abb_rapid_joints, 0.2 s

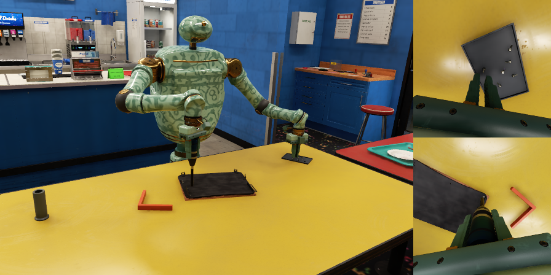R joints 72 42 -66 91 112 -119 64, 524 -249 197, 2 0 -100, 35 -94 0, 36. L joints 11 43 -2 92 81 -116 33, 398 459 34, 0 0 -100, 13 99 0, 10. Torso joints 350. Base. Camera 1610 -864 661, -81 50 -30, 52 85 3
T_ROB_R: MoveAbsJ [72.5,41.7,-66.2,90.5,112.0,-118.9,64.0], vmax, fine, tool0;
T_ROB_R: g_MoveTo 36.2;
T_ROB_L: MoveAbsJ [10.9,42.6,-2.0,91.6,81.2,-115.6,33.4], vmax, fine, tool0;
T_ROB_L: g_MoveTo 10.4;
Set_torso [349.5];
Set_base [0.0,0.0,0.0];

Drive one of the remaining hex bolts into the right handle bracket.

T_ROB_R: MoveAbsJ [72.6,41.7,-66.2,90.6,112.2,-119.0,64.1], vmax, fine, tool0;
T_ROB_R: g_MoveTo 0.3;
T_ROB_L: MoveAbsJ [10.7,42.6,-2.0,91.7,81.1,-115.4,33.4], vmax, fine, tool0;
Set_base [0.2,-0.1,0.0];
